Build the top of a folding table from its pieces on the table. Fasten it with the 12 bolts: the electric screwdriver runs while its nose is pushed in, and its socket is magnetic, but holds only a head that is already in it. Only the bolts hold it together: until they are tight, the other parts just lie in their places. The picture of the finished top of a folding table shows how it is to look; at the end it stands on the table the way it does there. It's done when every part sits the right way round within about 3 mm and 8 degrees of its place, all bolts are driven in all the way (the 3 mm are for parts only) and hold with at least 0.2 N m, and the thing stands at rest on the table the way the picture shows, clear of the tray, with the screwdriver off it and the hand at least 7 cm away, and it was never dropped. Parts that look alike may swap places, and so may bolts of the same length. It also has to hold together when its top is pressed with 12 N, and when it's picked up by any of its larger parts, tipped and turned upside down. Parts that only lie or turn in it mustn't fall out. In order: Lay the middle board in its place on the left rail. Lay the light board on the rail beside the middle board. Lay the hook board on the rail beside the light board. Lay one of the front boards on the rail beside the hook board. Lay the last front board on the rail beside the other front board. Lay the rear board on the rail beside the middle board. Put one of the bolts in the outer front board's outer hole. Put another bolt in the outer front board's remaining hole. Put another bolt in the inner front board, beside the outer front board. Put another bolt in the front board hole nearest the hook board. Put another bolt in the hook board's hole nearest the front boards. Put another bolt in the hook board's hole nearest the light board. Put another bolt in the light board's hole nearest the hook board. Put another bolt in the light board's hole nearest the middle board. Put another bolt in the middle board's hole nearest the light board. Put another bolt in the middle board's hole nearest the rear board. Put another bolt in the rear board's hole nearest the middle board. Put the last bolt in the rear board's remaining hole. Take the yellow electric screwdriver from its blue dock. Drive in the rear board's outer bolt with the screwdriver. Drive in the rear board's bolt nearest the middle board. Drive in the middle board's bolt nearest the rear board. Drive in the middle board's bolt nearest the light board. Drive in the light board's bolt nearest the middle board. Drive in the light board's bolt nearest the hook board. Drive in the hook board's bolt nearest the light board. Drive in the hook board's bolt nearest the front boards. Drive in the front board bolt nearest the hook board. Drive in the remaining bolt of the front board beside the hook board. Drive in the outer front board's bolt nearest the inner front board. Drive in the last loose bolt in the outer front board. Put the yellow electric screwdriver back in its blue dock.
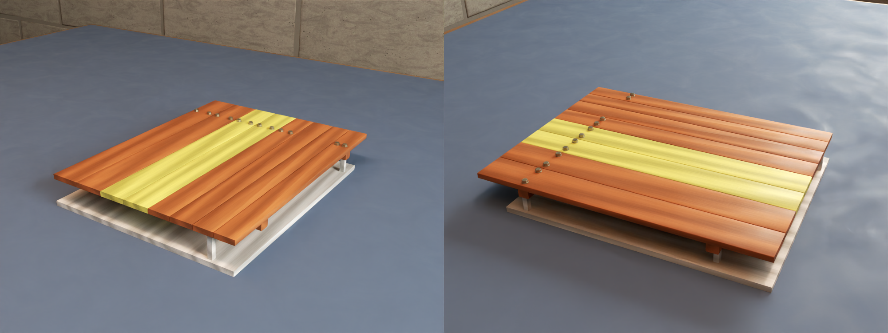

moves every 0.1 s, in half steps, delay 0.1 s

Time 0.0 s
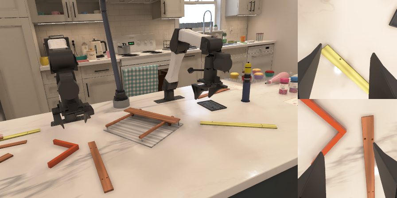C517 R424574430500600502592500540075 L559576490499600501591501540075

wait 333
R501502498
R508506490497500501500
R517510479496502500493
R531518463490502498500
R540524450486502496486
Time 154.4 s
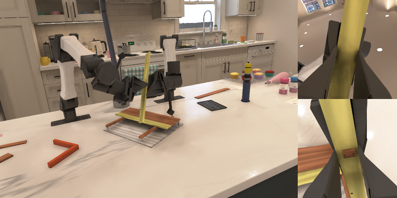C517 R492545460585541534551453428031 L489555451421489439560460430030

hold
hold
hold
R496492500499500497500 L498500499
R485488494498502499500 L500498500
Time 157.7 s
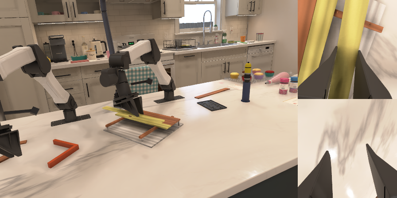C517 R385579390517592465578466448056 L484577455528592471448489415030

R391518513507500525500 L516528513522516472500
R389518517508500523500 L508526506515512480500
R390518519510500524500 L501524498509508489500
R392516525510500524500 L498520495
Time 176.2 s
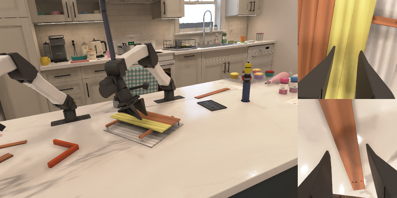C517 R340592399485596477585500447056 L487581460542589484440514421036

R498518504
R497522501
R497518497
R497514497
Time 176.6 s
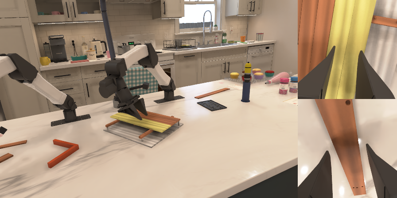C517 R341596400485596477585500447056 L487581460542589484440514421036

hold
R499510502
hold
hold
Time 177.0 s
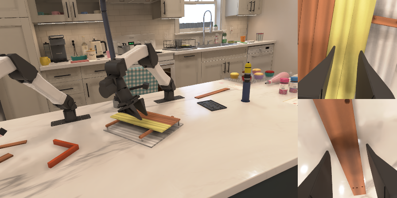C517 R340596399485596476585500447056 L487581460542589484440514421036

R500510500
R500508500502502501473
hold
R500506500502500501500
hold
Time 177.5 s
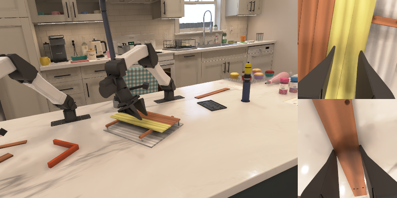C517 R340597399484596476584500446035 L487581460542589484440514421036

hold
hold
R500506500502500501490
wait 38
R500504500
R499490502500500500500 L500496504498496506500
R500474500497500501500 L501498507497490512503
R508458497496500500500 L497498518497482523500
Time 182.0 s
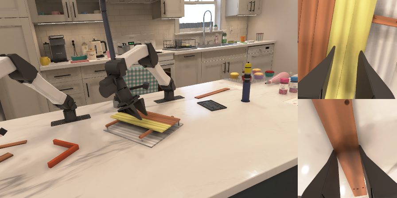C517 R340596400485596477584500446034 L488581461540590484441512420036

R512444492492500499500 L494498524495476533504
R527440481486504496500 L491496531494468541500
R544444473480506492500 L486496538494464545504
R567454465476508484500 L482496542495464548500
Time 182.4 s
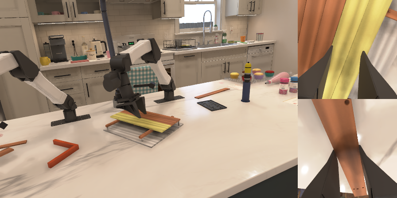C517 R344589398487595473583496445034 L486581466521597487455498411047

R584464464472510478500 L480496544499464549506
R599470465471510475500 L479494539501464550500
R607470473473510471500 L478494532501462550500
R608468480474510470500 L479494524500462546500
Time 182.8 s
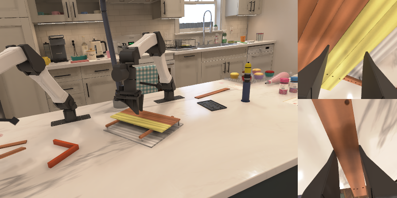C517 R362583392499590457577473442034 L482581474491599488482486403053

R609466489474508468500 L480496511501460544500
R610464496477506467500 L482500497499458543500
R608462500480504466500 L485502483500454541500
R605462507482502464500 L487498475503454540500
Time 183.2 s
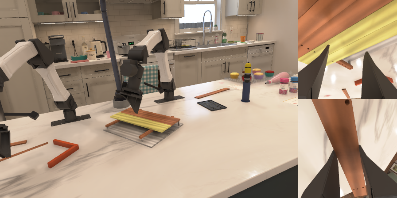C517 R383578390516582445565449444034 L478581475466592482514486402053

R604460515483500463500 L486494470503454540500
R602460525486498462500 L487490469504456543500
R600460535488498460500 L489488469505458545500
R594462544490496461500 L492482468507460546500
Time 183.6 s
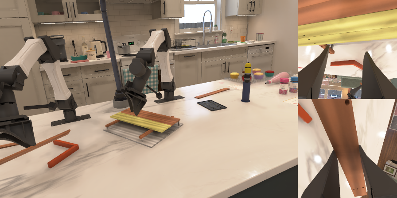C517 R404571394536570438549429449034 L476581469449581471547498412053

R591460551493494460500 L493478471507462546500
R589460557495490461500 L494470472509464547500
R587460562496488462500 L496466474510466550500
R583462565498486464500 L501460477511470552500
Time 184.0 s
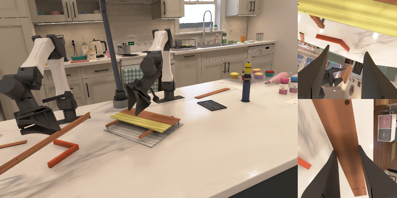C517 R422565405556556439530418452034 L474576463434564460565521427053

R581466566497484466500 L505456483513474553500
R582468564490478472500 L512450488514476554500
R584472563483472478500 L518446492516480554500
R589476557476466484500 L524440499516484554500
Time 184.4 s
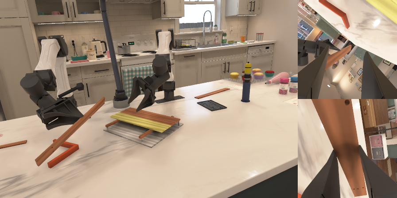C517 R439560418573541446518412457034 L476568459423542451564552443053

R590480555473464487500 L530436506516488554500
R586478558469462487500 L535434519519494553500
R581480566468462489500 L540436530520498550500
R576480573469464487500 L541442541520504545500
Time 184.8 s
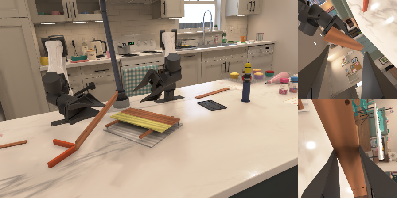C517 R456556430588525460518404479034 L482556461416518449543579456053

R575478581471464486500 L543446548520508541500
R567478589471464486500 L540458549519510532500
R560478594471462486500 L535468547516510524500
R554480600472462484500 L525478539512508518500
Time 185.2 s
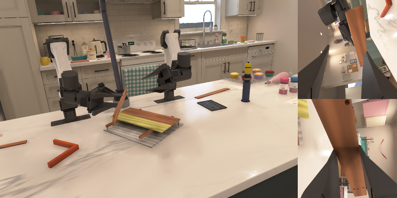C517 R470552446597510478511401502034 L490547469411502454519592467053

R547478602473464482500 L516486528509506510500
R537480604474464480500 L508492518
R528482605474464480500
R519486599477468482500
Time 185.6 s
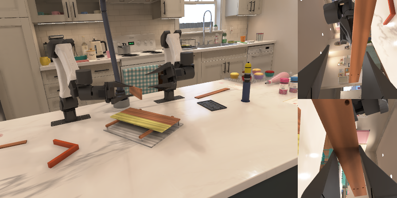C517 R479548466600497502496402520034 L493544474410499457512595471053

R513486588481474483500 L503500503
R507490566486480488500
R504494543490486492500
R500498522
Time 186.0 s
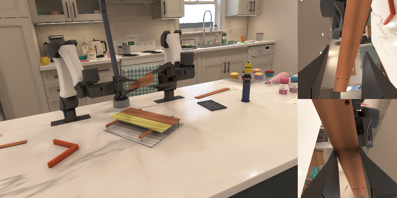C517 R482546481598489519484406529034 L493544474410499457512595471053

hold
hold
R500498504
R500498504497498497500
hold
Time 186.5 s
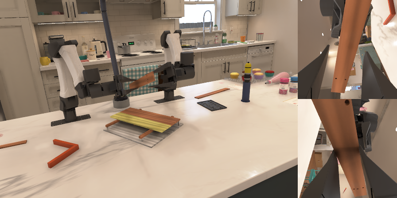C517 R482546482597488520483406529034 L493544474410499457512595471053

R498498504
R498498504498498499500
hold
hold
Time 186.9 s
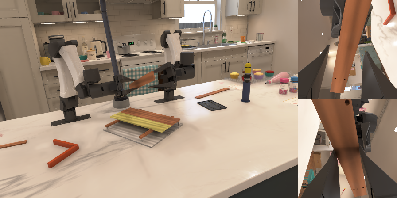C517 R482546482597488521482406530034 L493544474410499457512595471053

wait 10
L499500502
L493502497
L488502493
L479502489501500503500
L474502485
L470502483
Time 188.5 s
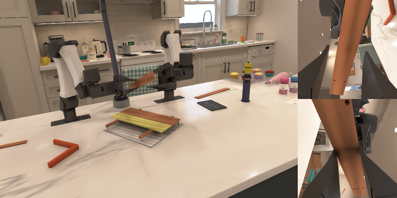C517 R482546482597488521482406530034 L490545473410498457512595472053

L474502485499500502500
L480500490
L488500493
hold
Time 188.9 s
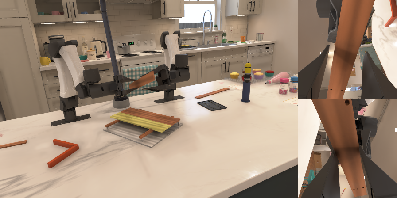C517 R482546482597488521482406530034 L486545471409498458511595472053

hold
L497498497
hold
hold
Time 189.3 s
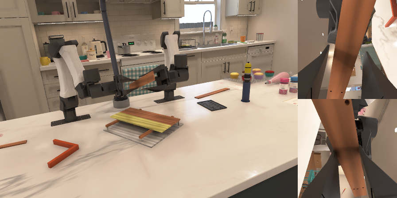C517 R482546482597488521482406530034 L485545470409497458511595471053

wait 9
L499498497
L499494497
L496492498498500499500
L496494498
L496494498
hold
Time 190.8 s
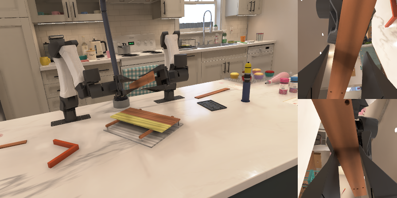C517 R482546482597488521482406530034 L485545470409498458511595471053

hold
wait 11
L498492499497498501475
hold
hold
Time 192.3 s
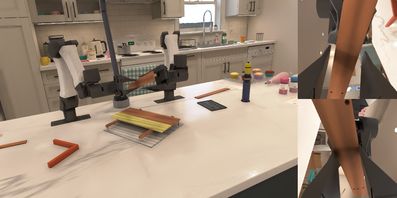C517 R482546482597488521482406530034 L484545470410497457511595471038

hold
hold
hold
L499496502498500499490
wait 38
R499498502498500499517
hold
hold
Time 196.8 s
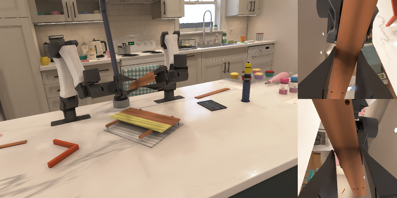C517 R482546482597488521482406530051 L484545470410497457511595471034

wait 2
R493498501 L498496499
R484498498501502498500
R471502486500504500500 L498492499
R461506469498508504500 L494486498
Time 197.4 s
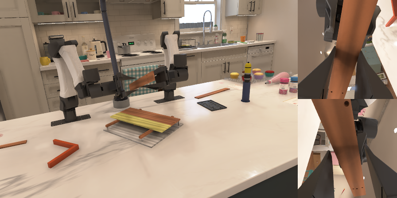C517 R480545482597487520482406530051 L484545470410497457511595471034

R463506448498516506500 L491474496498498499500
R473506430498526510500 L487462495500496500500
R484512413498536516500 L481448494503494497500
R494518400496542520500 L474436496506492496500
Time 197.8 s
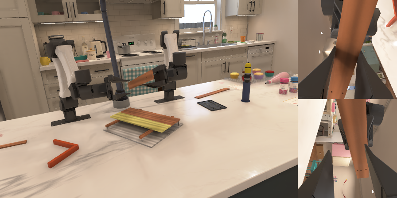C517 R474547472599492509489406532051 L483542469410498456511596473034

R490524394494544526500 L470428500508492492500
R477530395493544532500 L465432505508490490500
R460532403494542536500 L461458505511492485500
R445538412496540542500 L455492503511494479500
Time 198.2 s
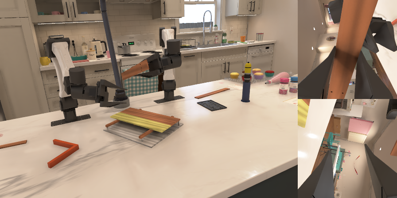C517 R471553452598509480516407534051 L477530469413506451517597481034

R432540424497538544500 L449532498510498470500
R423542435498534547500 L444562498509500463500
R413542453501528550500 L442582504510506456500
R404540471504522554500 L443590513509510452500
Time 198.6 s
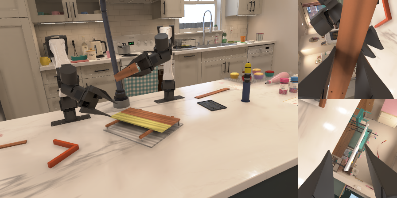C517 R458562436582537456551419527051 L467536469417527451537593490034

R393534486506518554500 L447592523507516447500
R388526499508514553500 L455588535505520446500
R386516513511510552500 L467578547505524446500
R391508528512506550500 L480568554504528448500
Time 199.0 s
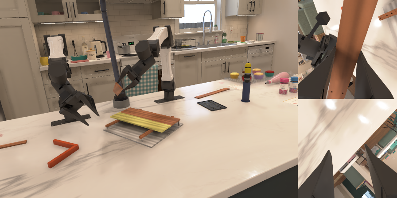C517 R438570433556565450580443515051 L457555474429558461566574490034

R394504542515502547500 L490560554504532448500
R398502553518500546500 L499558554504534450500
R402496559521496543500 L503554555505536452500
R407488561522494542500 L503548560505538452500
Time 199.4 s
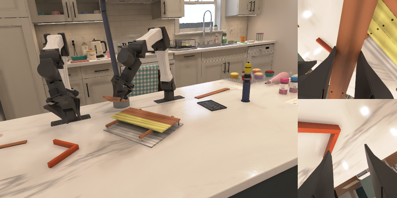C517 R417572440529585457596472509051 L455568485448582477585547476034

R417480559520492534500 L494542562504538454500
R429476555518492529500 L482542568506536455500
R450480542515494521500 L473546571505534457500
R468486530511496515500 L468552571504534458500
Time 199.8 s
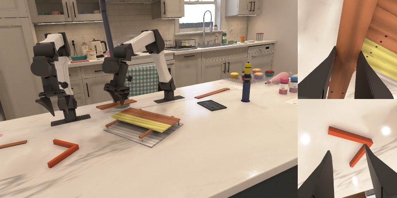C517 R400569452508595471599495511051 L454578498473596491587520455034

R482490518 L474556563502530464500
L481558551501522472500
L491552533501514483500
L498550521
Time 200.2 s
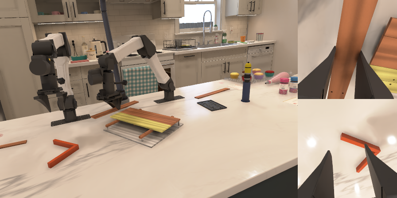C517 R396568456502597476599501513051 L449589510496600495579500438034

L500542511500504496500
L503534503
L502522501
L501514503
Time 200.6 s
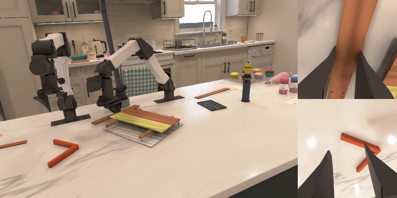C517 R396568456503597476599501513051 L448597513500600495577497436034

R496496500499500502500
hold
R498496499
hold
L502508501500500500515
hold
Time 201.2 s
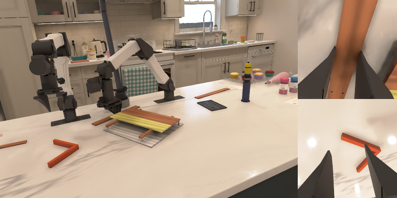C517 R396568456502597476599501513051 L449597513499600495577497436034

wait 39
L499506502
L499496502
L499482497499500502500
R506494500500496500500 L501464498498500504500
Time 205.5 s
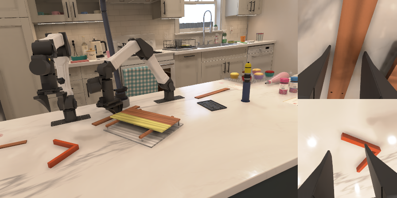C517 R396568456502597476599501513051 L449597513500600496577497436049

R516492502502488501504 L504448502498500506500
R535490504501476503500 L519434512
R555492508503466503500 L536426524498498506500
R571490517503456503500 L554432522498496506500
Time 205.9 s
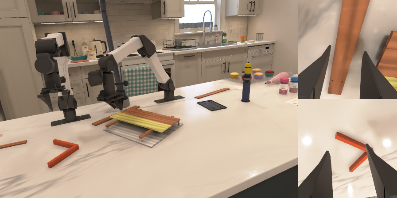C517 R401566457504597477597501524055 L452588514498600495577498436049

R579488529505446504500 L566444512498490506500
R584488542505440504500 L577462491498484504500
R583488550504440506500 L584476470499476502500
R582490558501440507500 L590482460499472502500
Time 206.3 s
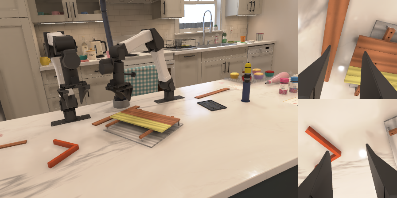C517 R418564463510598483582502557055 L465578514495600492582500443049

R578490567501438507500 L596482457499470502500
R573490574501438507500 L599482461497468501500
R567490578501440507500 L600488463497466501500
R560492586500438506500 L602488473498466499500
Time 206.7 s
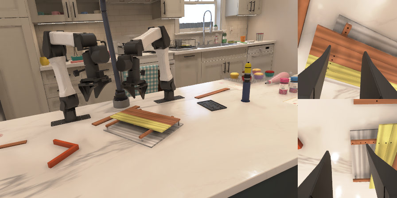C517 R434563477513598488552504585055 L483575505496599489593500463049

R549494590500440506500 L604486480498466499500
R540500590500440504500 L604484489498464499500
R535512584501442503500 L604486500498464499500
R532528574502440501500 L606488511498464499500
